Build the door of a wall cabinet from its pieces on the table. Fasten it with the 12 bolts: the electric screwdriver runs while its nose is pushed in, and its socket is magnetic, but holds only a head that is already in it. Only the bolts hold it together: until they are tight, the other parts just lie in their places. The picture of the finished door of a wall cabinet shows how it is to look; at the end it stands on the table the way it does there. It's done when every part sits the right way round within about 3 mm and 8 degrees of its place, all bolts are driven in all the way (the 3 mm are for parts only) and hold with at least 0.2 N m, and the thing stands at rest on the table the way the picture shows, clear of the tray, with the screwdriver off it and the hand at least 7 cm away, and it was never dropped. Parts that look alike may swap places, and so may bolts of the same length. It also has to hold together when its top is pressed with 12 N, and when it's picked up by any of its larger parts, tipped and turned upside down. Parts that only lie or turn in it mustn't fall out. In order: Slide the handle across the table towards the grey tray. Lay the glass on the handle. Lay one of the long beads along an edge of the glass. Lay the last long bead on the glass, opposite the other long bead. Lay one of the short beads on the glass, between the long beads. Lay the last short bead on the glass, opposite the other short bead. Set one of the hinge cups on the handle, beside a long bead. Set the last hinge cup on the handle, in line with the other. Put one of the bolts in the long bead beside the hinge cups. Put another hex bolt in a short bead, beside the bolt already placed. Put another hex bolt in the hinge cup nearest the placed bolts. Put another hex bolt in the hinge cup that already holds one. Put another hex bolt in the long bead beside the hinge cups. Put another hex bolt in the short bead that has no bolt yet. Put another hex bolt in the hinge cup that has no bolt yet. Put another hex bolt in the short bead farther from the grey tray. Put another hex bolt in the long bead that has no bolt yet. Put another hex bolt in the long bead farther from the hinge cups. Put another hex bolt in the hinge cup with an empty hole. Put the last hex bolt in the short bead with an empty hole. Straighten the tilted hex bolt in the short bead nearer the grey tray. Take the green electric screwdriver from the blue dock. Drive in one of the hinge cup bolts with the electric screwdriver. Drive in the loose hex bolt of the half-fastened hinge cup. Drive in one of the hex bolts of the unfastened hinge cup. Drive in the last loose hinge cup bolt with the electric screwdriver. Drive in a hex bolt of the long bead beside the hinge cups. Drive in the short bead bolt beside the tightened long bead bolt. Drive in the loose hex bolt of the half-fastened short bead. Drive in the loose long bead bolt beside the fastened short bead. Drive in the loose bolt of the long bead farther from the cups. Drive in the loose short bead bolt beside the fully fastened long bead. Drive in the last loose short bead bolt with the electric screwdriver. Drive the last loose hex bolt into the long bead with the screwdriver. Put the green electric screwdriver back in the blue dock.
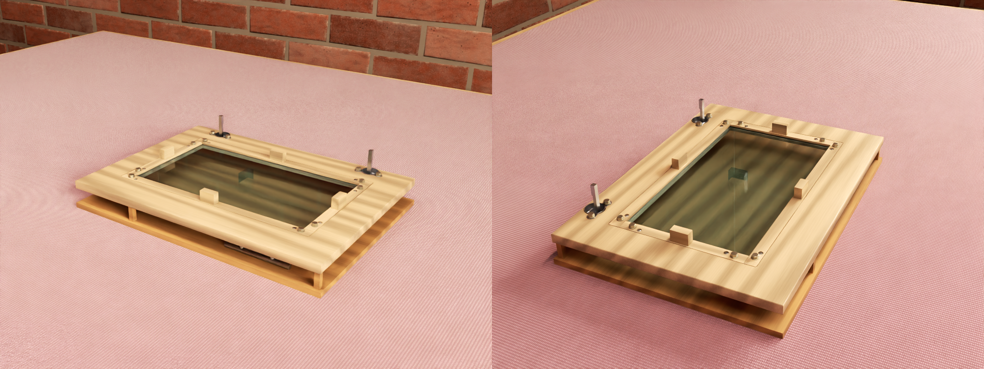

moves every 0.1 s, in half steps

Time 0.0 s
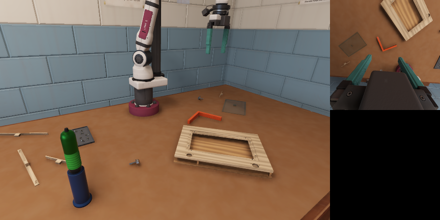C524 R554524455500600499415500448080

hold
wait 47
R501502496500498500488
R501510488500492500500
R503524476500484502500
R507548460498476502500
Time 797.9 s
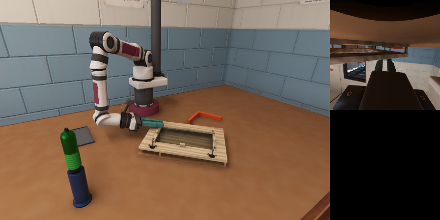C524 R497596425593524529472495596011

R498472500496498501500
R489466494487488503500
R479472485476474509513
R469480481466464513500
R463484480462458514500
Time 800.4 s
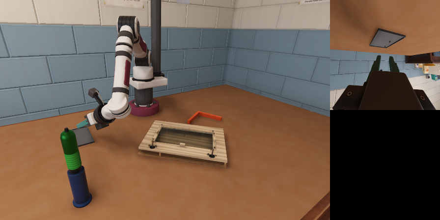C524 R417588404426549546445494417024

R442520504526470512500
R462524504517482508500
R481518504507490504500
R493510503
hold
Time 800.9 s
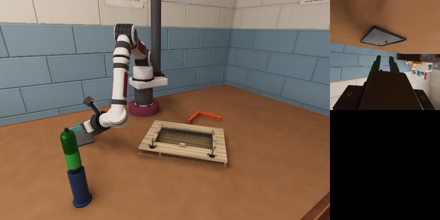C524 R410592405419541541455501411024

hold
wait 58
R498504500500500500488
R496514501
R493528503
R491538504
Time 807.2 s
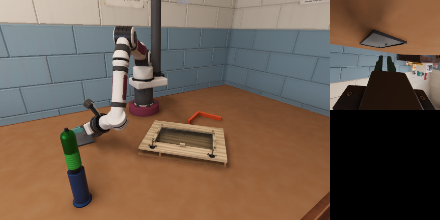C524 R410594405419541541455501411012

R489540504500498500500
R489534504
R493528505
R495522503
R498514502
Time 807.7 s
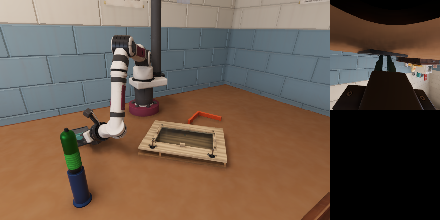C524 R407603406418541541456501410012

hold
hold
hold
R500502500500500500500
hold
hold
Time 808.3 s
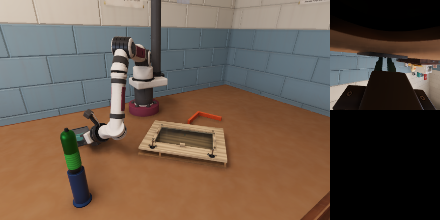C524 R407604406418541541456501410012

hold
hold
hold
hold
hold
hold
hold
hold
hold
hold
hold
hold
hold
hold
hold
hold
hold
hold
hold
hold
hold
hold
hold
hold
hold
hold
R500502500500500500488
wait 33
R500492498
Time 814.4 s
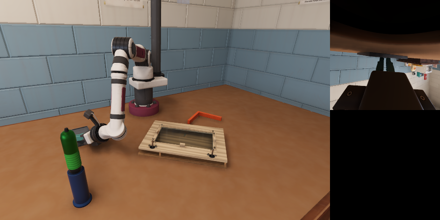C524 R407604406418540541455501410006

R502474498498500500500
R514458491488502499500
R536452475475506501500
R559454464461510502500
R573458457452514502500
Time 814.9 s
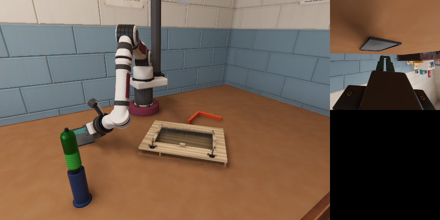C524 R412596403419546537454489412006

R584462453447516499500
R588470454447518497500
R591476457448518495500
R596478455449520491500
R597478458451520489500
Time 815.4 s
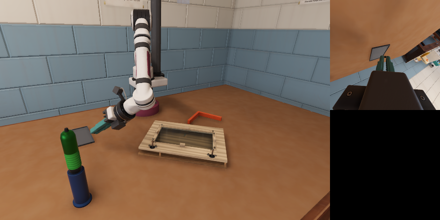C524 R438586389425563521440449438006

R599482460452522487500
R598488462454522484500
R598490466457522482500
R599490468459524481500
R603490471462526477500
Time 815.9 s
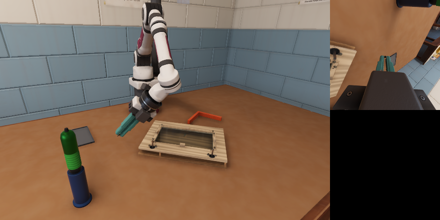C524 R461582380435576507426439471006

R606492474464526476500
R605496478466526476500
R604498482469528475500
R606498484471528473500
R607498489473528474500
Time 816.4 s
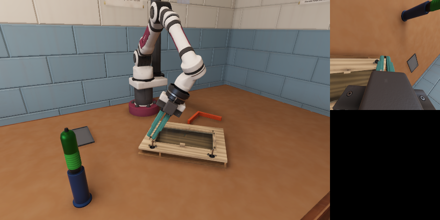C524 R491580374453588494412454513006

R606498491477528474500
R606500494479530473500
R607504499482530471500
R606506501486528470500
R600508503490528473500
